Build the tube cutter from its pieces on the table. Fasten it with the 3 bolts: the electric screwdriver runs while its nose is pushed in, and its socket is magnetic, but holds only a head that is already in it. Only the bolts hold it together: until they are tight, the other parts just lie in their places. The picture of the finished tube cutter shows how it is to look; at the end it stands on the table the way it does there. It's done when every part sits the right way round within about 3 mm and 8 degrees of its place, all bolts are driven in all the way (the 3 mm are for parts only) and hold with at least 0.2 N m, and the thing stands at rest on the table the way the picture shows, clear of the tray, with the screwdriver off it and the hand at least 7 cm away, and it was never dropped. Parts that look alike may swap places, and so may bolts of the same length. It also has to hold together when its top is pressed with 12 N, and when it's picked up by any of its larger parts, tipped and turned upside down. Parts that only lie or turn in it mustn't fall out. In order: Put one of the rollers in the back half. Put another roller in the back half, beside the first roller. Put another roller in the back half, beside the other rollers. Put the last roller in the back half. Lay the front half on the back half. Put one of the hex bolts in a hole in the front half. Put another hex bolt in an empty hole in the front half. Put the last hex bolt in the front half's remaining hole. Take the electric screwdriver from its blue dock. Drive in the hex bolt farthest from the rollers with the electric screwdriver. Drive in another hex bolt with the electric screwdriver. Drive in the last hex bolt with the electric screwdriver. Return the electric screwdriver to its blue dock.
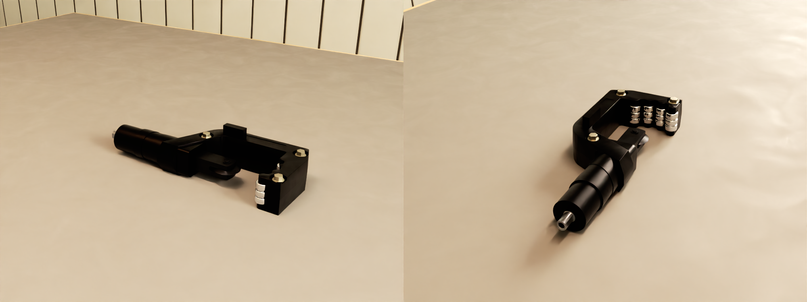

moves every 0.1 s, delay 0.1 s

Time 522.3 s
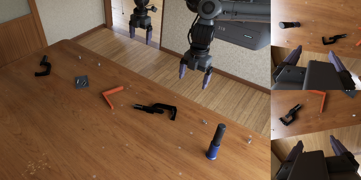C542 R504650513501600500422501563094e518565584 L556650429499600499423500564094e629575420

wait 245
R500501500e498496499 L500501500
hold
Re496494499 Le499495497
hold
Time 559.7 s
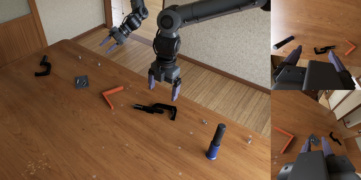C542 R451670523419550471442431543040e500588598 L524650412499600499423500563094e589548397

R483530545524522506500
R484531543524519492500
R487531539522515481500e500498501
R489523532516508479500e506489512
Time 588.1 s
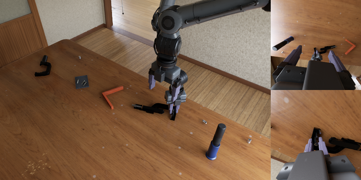C542 R547719454500600500401500484022e534635535 L525651412495600501428496569080e592548395

R508463513 L511509510507523514460
R513466525500496500500 L514510512508527516500e539506475
R517477536500489500500e519500534 L515511513509529517500
R520488542501486500500 L514511513507528519500e542512480
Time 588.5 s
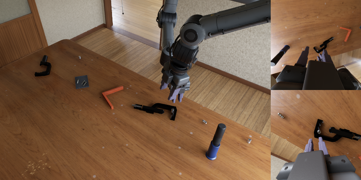C542 R552705464501600500403501477022e542635547 L530655417476595518463474589040e608552385

R524496544501487501500e502500537 L519513515505526522500
R524496540500488500500 L518510514503524526500
R517498536500490500500 L518512514501522528500
R515500528501492500500 L522516515497518529500e554535494
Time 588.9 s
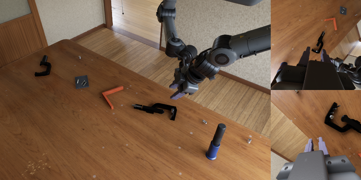C542 R561703482500600500408500460022e538633562 L538660424453581535510465593040e628559378

R512499519501494500500 L524516514492513530500e559542500
R506500510 L528519514487508528500e559545507
L531522514482504525500
R501500501500500499500 L534525513477500518500e545541517
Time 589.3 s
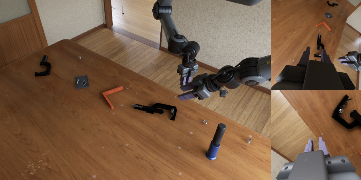C542 R565703488500600501411500455022e535631565 L550668430428562530533493594040e652577381

L536528512472495509500e537542521
L537533510472495496500e524537521
L536537506474497484500
L534538504478501476500
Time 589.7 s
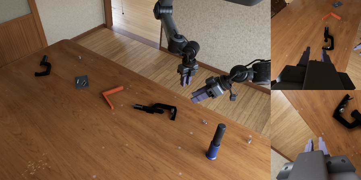C542 R565703488501600501411501455022e536632565 L565682434430571500530530590040e662592388

L533538506484504471500
L529533505490507471500
L523526504496508474500
L521523503499509476500
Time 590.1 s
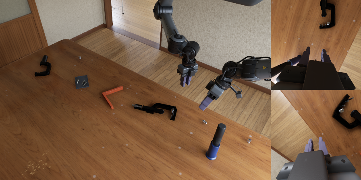C542 R565703487501600501411501455022e536632565 L579697437466594492553526580040e653596389

L521526504502511474500
L522529505506513471500e454515511
L518531503505509478500
L510533500502503489500
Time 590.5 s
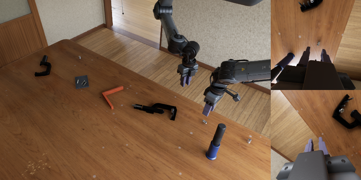C542 R565703487500600501411501455022e536632565 L586708438495600500569503572040e638602393

L506529501
L501520500
L500512500
hold
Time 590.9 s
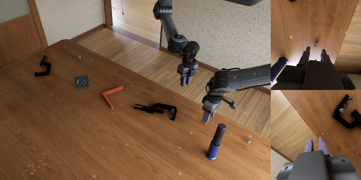C542 R565703487501600501411501455022e536632565 L587718438499600501570500572040e636606397

L499500500
hold
hold
L500500500
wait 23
L500501500500501500486
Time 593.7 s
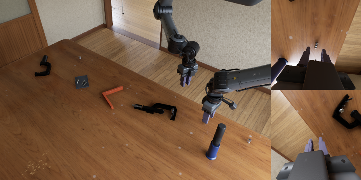C542 R565703487501600501411501455022e536632565 L587718438499600501570500572040e636606397

L501507498500502500500
L502513496500502500500
L503515496500502500500
L502514498
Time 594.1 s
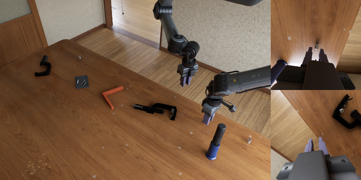C542 R565703487501600501411501455022e536632565 L588723437499600501572500570026e636607398

L501511499
L500509499
L499505500
hold
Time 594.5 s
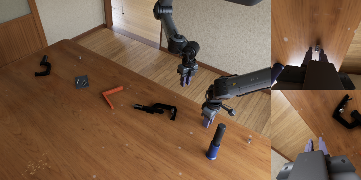C542 R565703487501600501411501455022e536632565 L588727437499600501572500570026e635609399

hold
L500500500500500500474
hold
hold
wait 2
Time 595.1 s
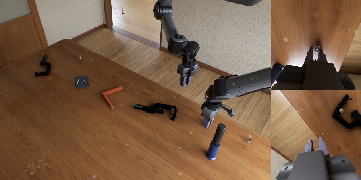C542 R565703487501600501411501455022e536632565 L588727437499600501572500570013e635609399

hold
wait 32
R499499497498499499504 L500496500e498496497
R496497491493498495500 L500487500
R492494484488497490500 L498476500
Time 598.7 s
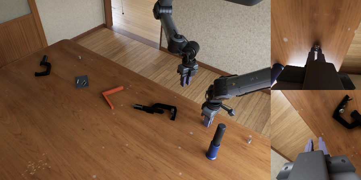C542 R565703486502600498411501454022e532631566 L588725437499600501572500569013e635607398

R490490476482495485500 L495464500
R489487470478494482500 L491457500499500501500
R486484467475494480500 L483457499495499505500e496486490
R487482467474494479500 L476460499489498510500
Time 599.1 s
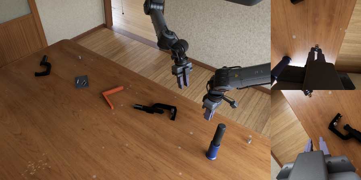C542 R560698475526592472416507446026e518624570 L585709437497600499572503570013e636601393

R487480468473493479500 L466464499482497516500
R487480467473493479500 L460467498478496519500
R486480468474493479500 L456468498478495520500
R486479468474493479500 L457468497479496519500
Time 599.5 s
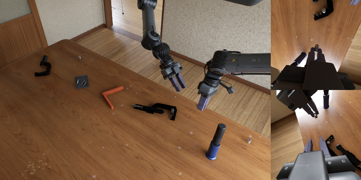C542 R555690461555563445425509435026e512622569 L570693436474593472563538568013e629603395

R485479469474494480500 L463471498482496517500
R485480472476494481500 L470477499485497514500
R487482476479495483500 L479485500489498510500
R488484481483496486500 L486491499493499506500
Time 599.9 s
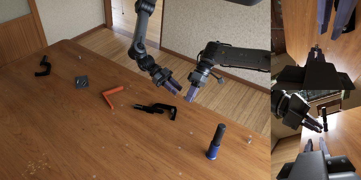C542 R548681448574521436434504425026e509625553 L555682435456575450548567557013e620605400

R492489488488497490500 L495496500
R495493492492498494500
R498497497497499497500 L500500500500500500500
hold
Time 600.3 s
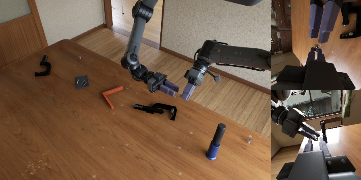C542 R545677443578501437437500422026e507625544 L553680435454571446545571555013e619605400

hold
hold
hold
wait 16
R504500497
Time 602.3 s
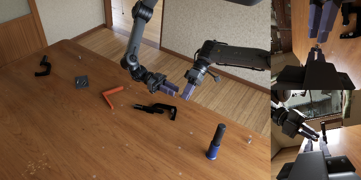C542 R545677443578501437437500422026e507625544 L552680435454571446545571555013e619605400

R508500494
R510499492 L501500500
R508500493
R506500494
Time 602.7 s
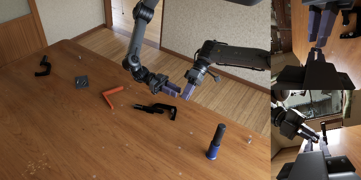C542 R548677441578500437437500422026e508626542 L553680435454571446545571555013e619605400

R506500495
R504500496
hold
hold
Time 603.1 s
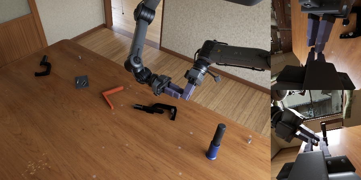C542 R551677439578501437437500422026e509627541 L553680435454571446545571555013e619605400

R500500501500500500474
hold
hold
hold
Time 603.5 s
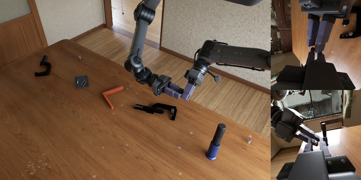C542 R550677439578501437437500422015e509627541 L553680435454571446545571555013e619605400

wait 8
L500500500500500500514
hold
hold
hold
hold
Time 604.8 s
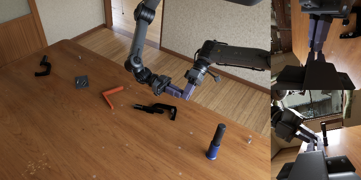C542 R550677439578501437437500422013e509627541 L553680435454571446545571555025e619605400

hold
hold
L503500497
L509500492
L516501487
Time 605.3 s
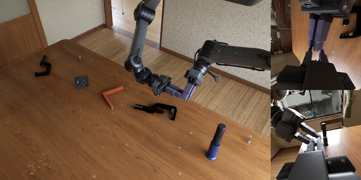C542 R550677439578501437437500422013e509627541 L554680434454571446545571555027e619604399

L520501485
L518500486
L512499490
L507500495
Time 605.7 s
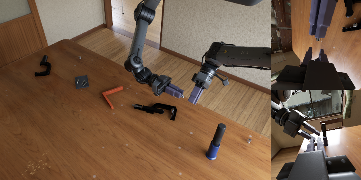C542 R551677439578501437437500422013e509627541 L561680428454571446545571555027e620597393

hold
hold
L500500500
hold
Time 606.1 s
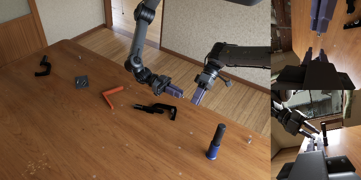C542 R550677439578501437437500422013e509627541 L562680427454571446545571555027e620596393

hold
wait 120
R500501500501501500500 L502501501501500499500
R500505500506503502500 L507506506504500497500
R500509501512507504500 L514512513508499494500
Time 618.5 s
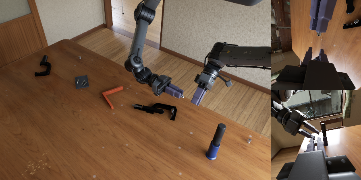C542 R551678439576504436436502424013e510627543 L564681428456573448546568557027e622597393

R499514502519512506500 L522518521513499490500
R499518503525515507500 L530522526517499487500e533522508
R498519503527516508500 L533524528518498486500
R496519503528516509500 L533524529519498486500e526519512
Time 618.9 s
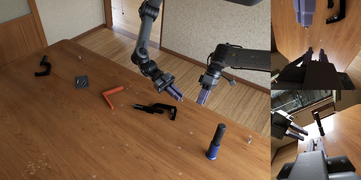C542 R550685440560535428421518442013e518629557 L575690439471590466555544571027e635607397

R496519505528517509500 L533524529519498486500
R497518505528517509500 L530522526517499486500
R497517506528516509500 L527519524515499488500
R497516506528516509500 L522514519513499491500
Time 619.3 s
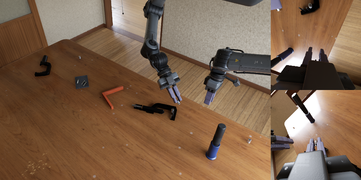C542 R549693442536570439407525474013e524630560 L589700451491599491559512580027e642611400

R498516508528516509500 L516509513509499493500
R498515509528516509500 L510506509506499495500e500500500
R497515509529516509500 L504503505
R497514508529516508500
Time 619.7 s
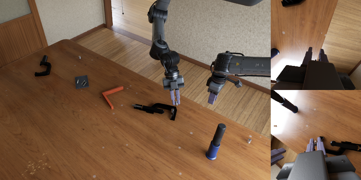C542 R547700446513594468402517508013e531634548 L594703455499600501559500581027e643612401

R498512508528516508500
R499513508525513508500
R502521506515506505500
R502527504
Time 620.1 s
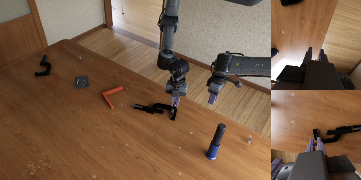C542 R547706449501600500404501529013e541636533 L594703455499600501559500581027e643612401

R500523504500500500500
R501514501
R501507500
hold
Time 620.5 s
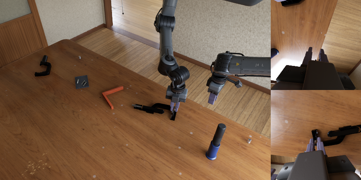C542 R547714450500600500404500529013e536636533 L594703455499600501559500581027e643612401

hold
hold
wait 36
R500503500
R500505500
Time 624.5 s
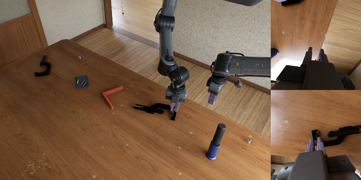C542 R547714450501600500404501529013e536636533 L594703455499600501559500581027e643612401

R499504501
R499503501
R500503501
R500502500
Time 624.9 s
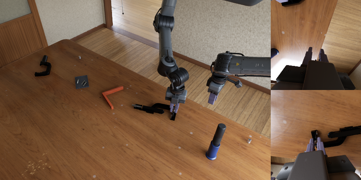C542 R547716450500600500404500529013e535635532 L594703455499600501559500581027e643612401

R500502500
R500503500
R500503500
R500503500
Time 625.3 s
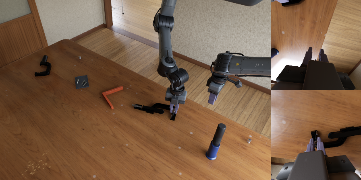C542 R547717450501600500404501529013e534635532 L594703455499600501559500581027e643612401

R500505500
R500506500
R500505500
R500505500
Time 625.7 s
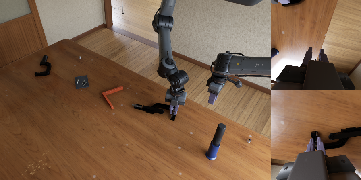C542 R547719450501600500404501529013e534635532 L594703455499600501559500581027e643612401

R500505500
R500505500
R500505500
R500505500
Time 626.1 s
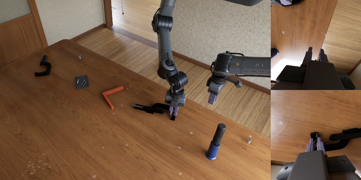C542 R547722450501600500404501529013e533635531 L594703455499600501559500581027e643612401

R500503500
R501502500
hold
R500500500
hold
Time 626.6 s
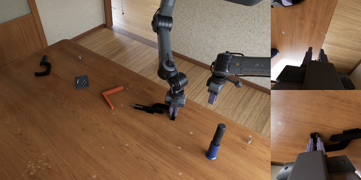C542 R547722450500600500404500529013e533635530 L594703455499600501559500581027e643612401

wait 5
R500500500500500500514
R500500500500500500509
hold
hold
hold
hold
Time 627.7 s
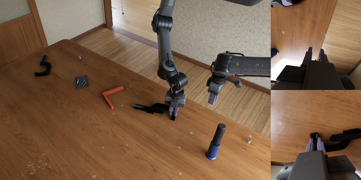C542 R547722450501600500404501529022e533635531 L594703455499600501559500581027e643612401

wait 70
R500498500
R501490500
R501480500
R501471500
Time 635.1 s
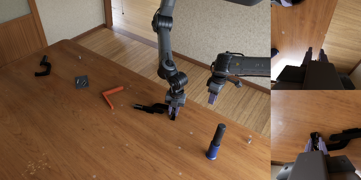C542 R547719450501600500404501529022e534635532 L594703455499600501559500581027e643612401

R500468500
R499474500
R499483499
R500492499
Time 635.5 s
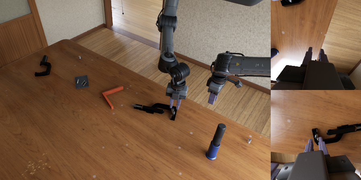C542 R547707450501600500404501529022e542636534 L594703455499600501559500581027e643612401

hold
hold
hold
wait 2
B496508500
